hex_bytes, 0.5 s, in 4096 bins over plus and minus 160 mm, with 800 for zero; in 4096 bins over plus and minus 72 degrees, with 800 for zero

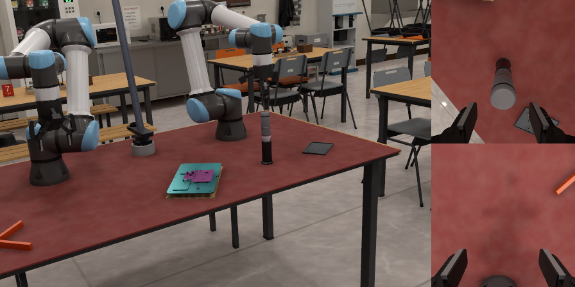R -547 441 1509, -1 100 0, -86 -1 -51, 81. L 162 424 1831, 2 100 0, -1 0 100, 61. Camera 1427, -2 30 95, 100 6 0

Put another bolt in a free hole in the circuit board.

8008008008008008000DF6718A75FE7FC7FA45368E
